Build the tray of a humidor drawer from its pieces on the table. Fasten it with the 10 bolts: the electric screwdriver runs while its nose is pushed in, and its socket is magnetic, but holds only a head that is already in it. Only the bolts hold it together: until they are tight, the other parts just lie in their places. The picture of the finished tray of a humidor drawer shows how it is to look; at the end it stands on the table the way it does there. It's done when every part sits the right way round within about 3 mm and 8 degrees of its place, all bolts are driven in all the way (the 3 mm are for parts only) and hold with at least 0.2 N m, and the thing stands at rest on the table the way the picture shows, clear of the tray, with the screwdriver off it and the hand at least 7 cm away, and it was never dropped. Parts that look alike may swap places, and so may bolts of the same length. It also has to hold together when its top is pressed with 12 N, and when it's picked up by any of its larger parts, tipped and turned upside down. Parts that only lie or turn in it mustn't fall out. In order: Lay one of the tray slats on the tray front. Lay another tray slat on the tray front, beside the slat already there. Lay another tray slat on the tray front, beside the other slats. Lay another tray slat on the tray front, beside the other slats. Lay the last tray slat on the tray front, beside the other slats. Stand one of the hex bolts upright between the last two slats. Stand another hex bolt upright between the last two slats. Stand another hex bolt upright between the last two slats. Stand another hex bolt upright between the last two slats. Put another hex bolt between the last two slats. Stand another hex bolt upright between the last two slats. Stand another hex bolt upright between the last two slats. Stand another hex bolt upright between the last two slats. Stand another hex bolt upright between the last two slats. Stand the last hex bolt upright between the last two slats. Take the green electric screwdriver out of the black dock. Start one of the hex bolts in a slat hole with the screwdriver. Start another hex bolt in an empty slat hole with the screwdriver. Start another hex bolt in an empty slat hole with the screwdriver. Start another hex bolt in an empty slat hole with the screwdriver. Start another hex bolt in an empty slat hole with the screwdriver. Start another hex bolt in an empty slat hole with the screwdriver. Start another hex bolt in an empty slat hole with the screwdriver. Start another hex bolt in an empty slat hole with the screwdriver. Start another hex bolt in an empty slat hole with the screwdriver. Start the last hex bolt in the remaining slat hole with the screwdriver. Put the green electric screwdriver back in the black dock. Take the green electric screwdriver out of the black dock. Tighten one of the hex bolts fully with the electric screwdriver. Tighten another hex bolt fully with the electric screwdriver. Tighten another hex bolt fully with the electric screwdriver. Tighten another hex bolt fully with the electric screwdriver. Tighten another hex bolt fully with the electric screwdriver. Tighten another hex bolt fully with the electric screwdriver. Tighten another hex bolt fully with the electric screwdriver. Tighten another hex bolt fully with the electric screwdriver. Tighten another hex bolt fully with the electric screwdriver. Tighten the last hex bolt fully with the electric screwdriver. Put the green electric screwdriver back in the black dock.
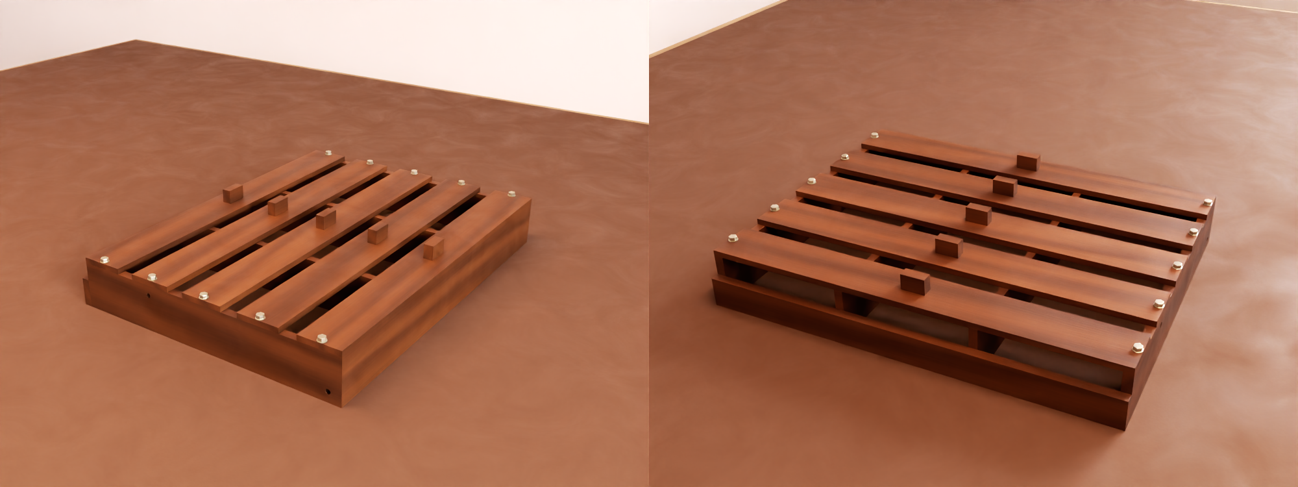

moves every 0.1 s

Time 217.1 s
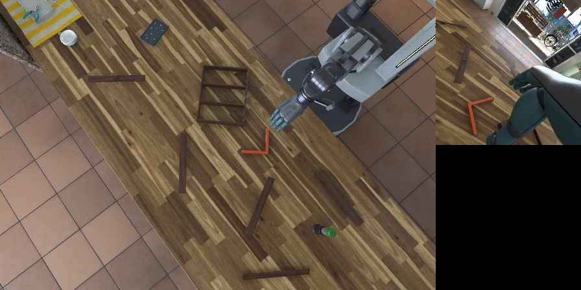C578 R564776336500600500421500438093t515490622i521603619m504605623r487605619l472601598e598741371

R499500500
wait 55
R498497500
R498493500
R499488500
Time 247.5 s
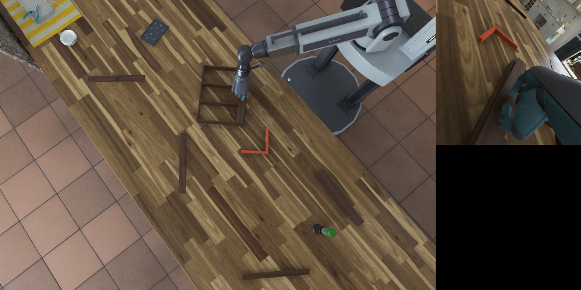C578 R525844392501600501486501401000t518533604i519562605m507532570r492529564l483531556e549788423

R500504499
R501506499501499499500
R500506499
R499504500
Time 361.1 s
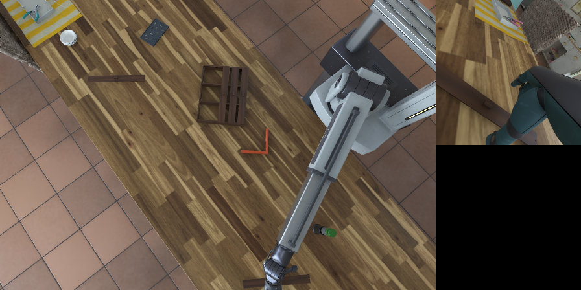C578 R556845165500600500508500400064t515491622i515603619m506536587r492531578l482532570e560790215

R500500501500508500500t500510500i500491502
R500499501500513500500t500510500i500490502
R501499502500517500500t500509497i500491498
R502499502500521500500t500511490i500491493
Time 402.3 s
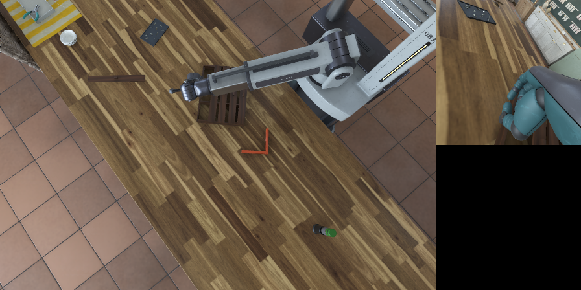C578 R460842406499600499510501600000t518537604i519559604m507537586r492531578l482532570e487786378

B487439500
B487437499
B487435499
B487435500
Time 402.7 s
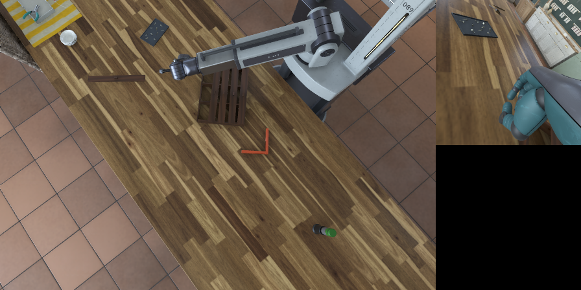C578 R448842431500600499510501600000t518537604i519559604m507537586r492531578l482532570e475786403

B487434500
B487434500
B487435500
B487437499
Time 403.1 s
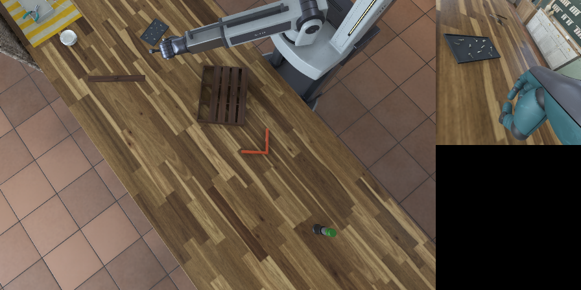C578 R435842456500600499510501600000t518537604i519559604m507537586r492531578l482532570e462786429

B487439499
R500500499501500500500 B487439500
B488442500
B489446500
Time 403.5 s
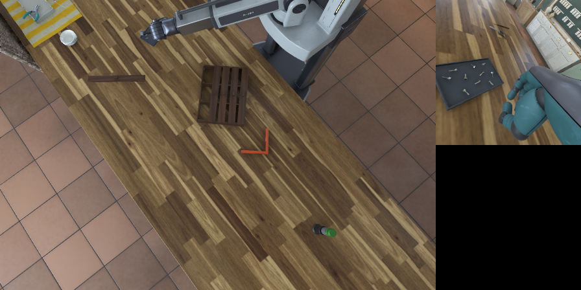C578 R423842480500600500510500599000t518537604i519559604m507537586r492531578l482532570e450786452

B490450500
B491453500
B492457499
B492463499
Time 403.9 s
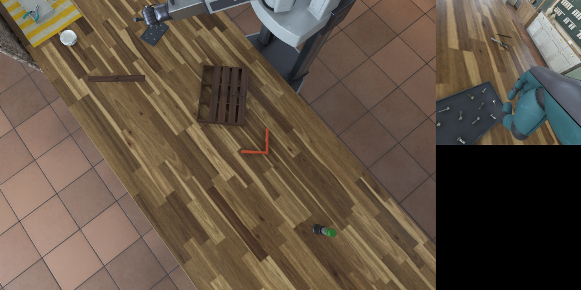C578 R414842497500600500510500599000t518537604i519559604m507537586r492531578l482532570e440786471

B493468500
B495473500
B496478500
B497484500
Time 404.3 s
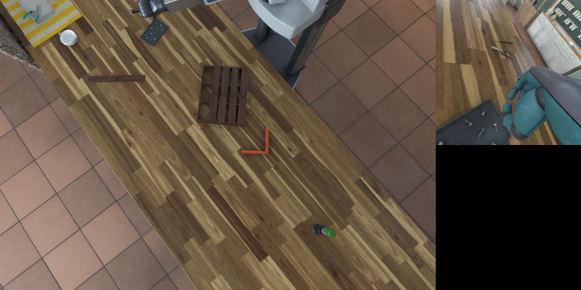C578 R410842507500600500510500599000t518537604i519559604m507537586r492531578l482532570e435786481

B498490500
B499496500
hold
hold
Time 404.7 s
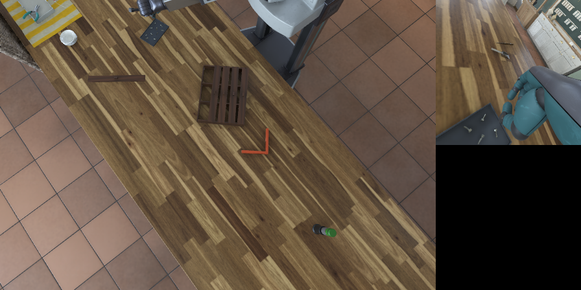C578 R409842509500600500510500599000t518537604i519559604m507537586r492531578l482532570e434786484

hold
hold
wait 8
R497499496500498500500t500496501i499504501
R494498490500495500500t500493500i499507501
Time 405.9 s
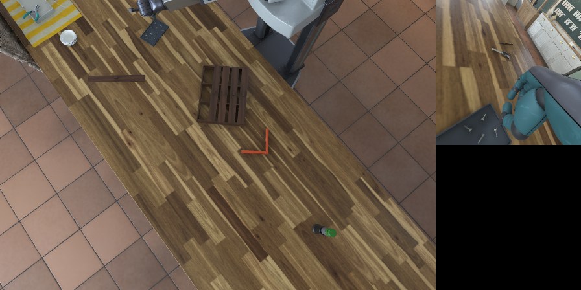C578 R409842508499600500509500600000t518537604i519559604m507537586r492531578l482532570e434786483

R490497482500490500500t500490501i499509501
R486496475500486500500
R481495467500482500500t500496500
R477495461500478500500t500499499
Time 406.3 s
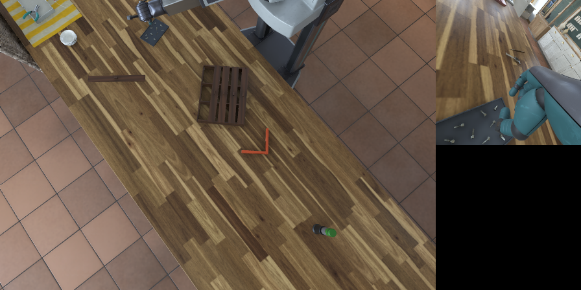C578 R403840498500600500490500599010t518527605i518568605m507537586r492531578l482532570e433784475

R475495457500476500500
R475496456500476500500
R474497456499475501500
R473497456499475501500
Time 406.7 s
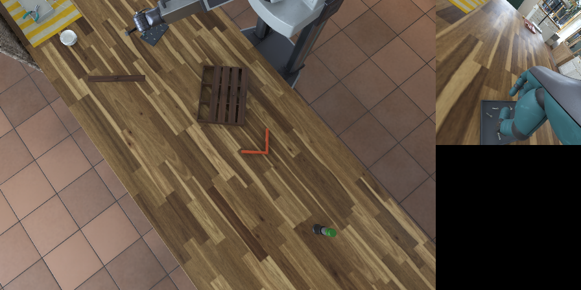C578 R392838479500600500455500590010t518527604i518568605m507537586r492531578l482532570e431783463

R473498457499476500500
R473499457499475500500
R473501456499475501500
R474502455499475501500
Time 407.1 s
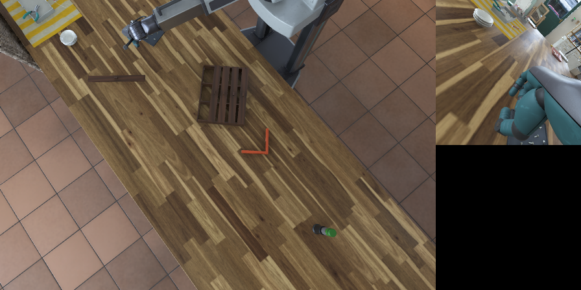C578 R381838461500600500427500568010t518527604i518568605m507537586r492531578l482532570e427783453

R474504456499475500500
R474505457499475500500
R474506456499475501500
R474507456499476501500
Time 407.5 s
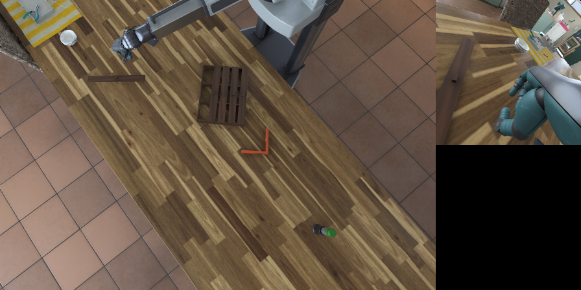C578 R370839442500600500407500538010t518527604i518568605m507537586r492531578l482532570e420785444

R474508457499476501500
R475509459499476500500
R479511466499480500500
R483514475499485501500
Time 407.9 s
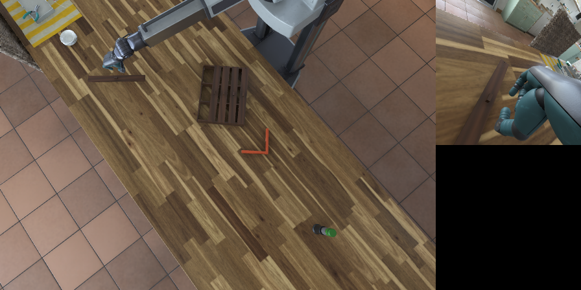C578 R360843425500600501400500505010t518527604i518568605m507537586r492531578l482532570e410788437

R489516485499491501500
R495514495499496500500
R499509500
hold
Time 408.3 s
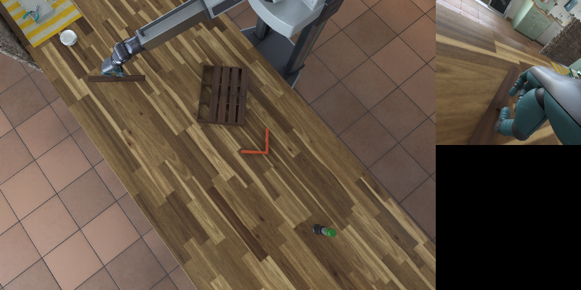C578 R357849421500600500400500497010t518527604i518568605m507537586r492531578l482532570e407793436

hold
hold
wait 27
R499504500
R498508500500501500500
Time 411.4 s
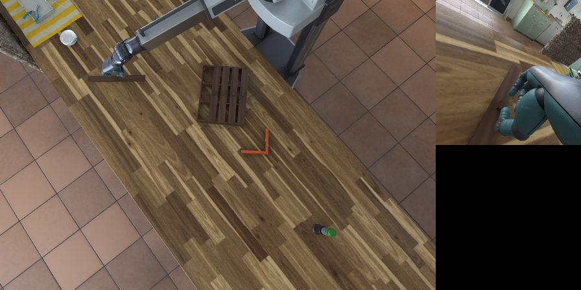C578 R357849421500600500400500497010t518527604i518568605m507537586r492531578l482532570e407794436

R498512501500502500500
R498514500
R499513500
R499510500
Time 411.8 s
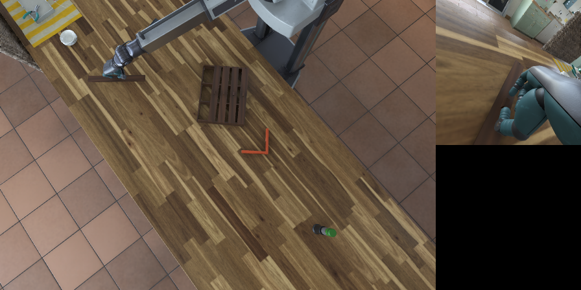C578 R357855421500600500400500499010t518527604i518568605m507537586r492531578l482532570e407799435

R500506500
R500502500
hold
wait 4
R500501500
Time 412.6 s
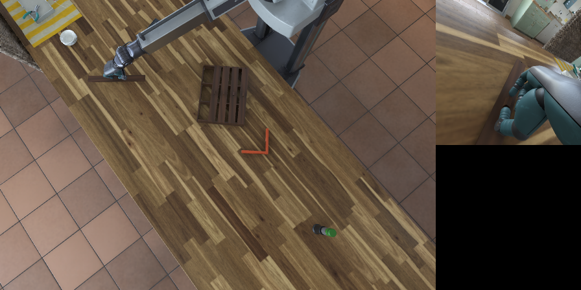C578 R357856422500600500400500499010t518527604i518568605m507537586r492531578l482532570e407800435

hold
R500502501
hold
R500501500
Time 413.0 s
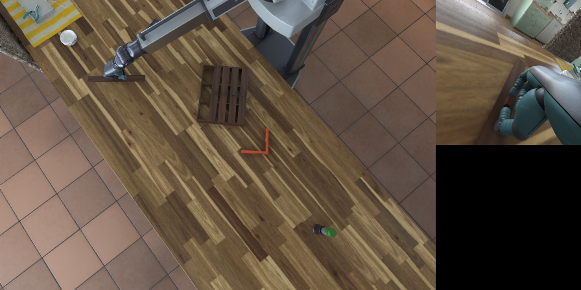C578 R357857422500600500400500499010t518527604i518568605m507537586r492531578l482532570e407800436

Rt500504500i500496500
Rt499505500i500495500
R499501500t500505500
Ri501495499
Ri501495499
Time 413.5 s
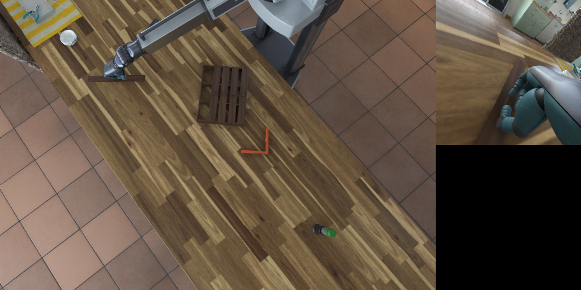C578 R357857422500600500400500499003t518532604i518562605m507537586r492531578l482532570e406801436

Rt500496500i500498500
R500501500t500499499i500498499m500499499r500500499
Rt500503498i500496498m500498496r500499496l501500497
Ri501496498l501499496
Rt500505499i501495498m500498496r500499496l502499496
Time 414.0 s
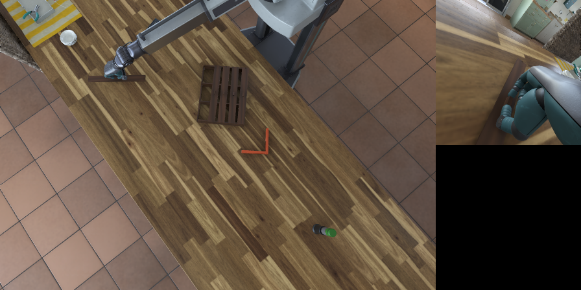C578 R357857422500600500400500499001t518532604i519561604m507535583r492530575l483531567e407801436

Rm500498496r500499496l501499496
R499501500t500504498m500498496r500499496l501499496
Rm500499496r500499496l501499496
Rm500499496r500499496l501500496
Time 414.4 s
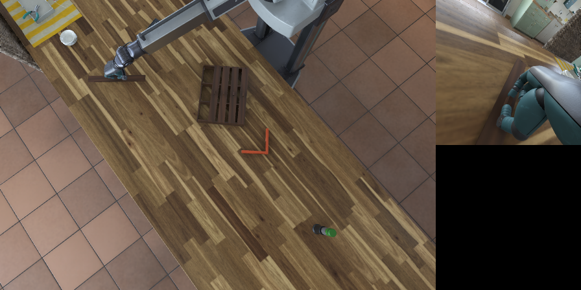C578 R357857422500600500400500499000t518533604i519561604m507533578r492529571l484530562e406801436

Rm500499496r500499496
Rm500499496r500499496l500500498
Rm500499496r500500496l500500498
Rm500500496
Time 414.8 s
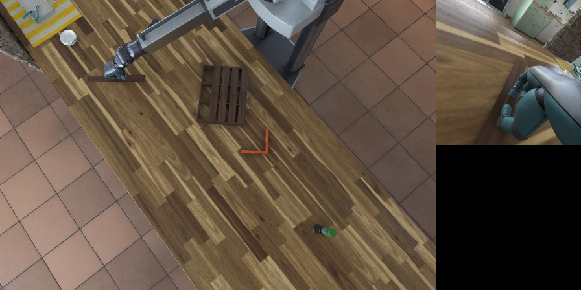C578 R357857422500600500400500499000t518533604i519561604m507532573r492528566l484530558e407801436

R499502500r500500497l500501499
Rm500501498r500500497l500501499
Rm500500498
hold
R499500500m500500499
R500495499
R500490499
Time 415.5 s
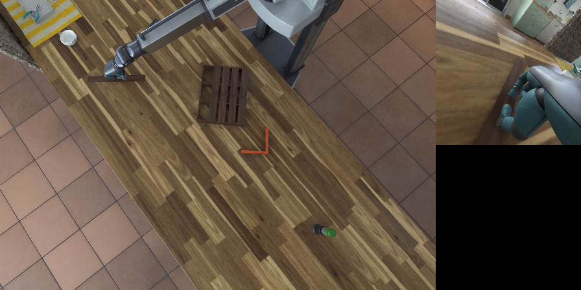C578 R357856422500600500400500499000t518533604i519561605m507532570r492528564l483531557e407800436

R500488500
R500490500
hold
hold
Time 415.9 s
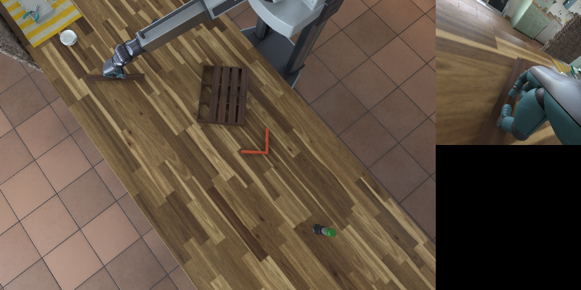C578 R357853422500600500400500499000t518533604i519561605m507532570r492528564l483531557e407797435

hold
R500499500
hold
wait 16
R499497500
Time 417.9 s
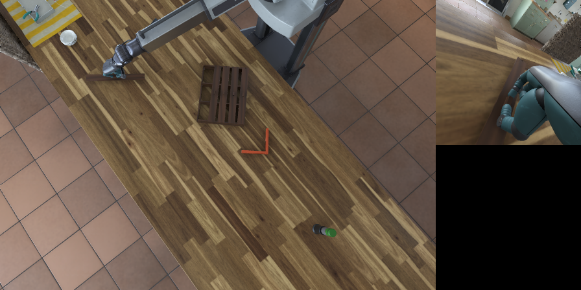C578 R357852421500600500400500499000t518533604i519561605m507532570r492528564l483531557e407796435

R499493500
R499492500
R500493500
R500496500
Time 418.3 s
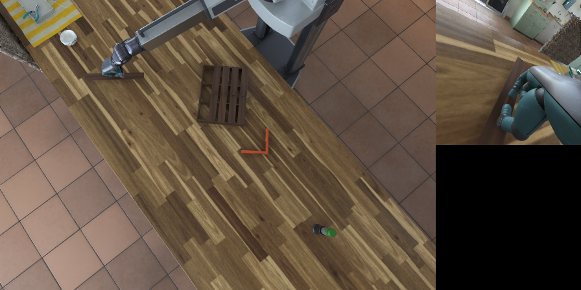C578 R357849421500600500400500499000t518533604i519561605m507532570r492528564l483531557e407794435

hold
R500500500
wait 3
B498497500
B493488500
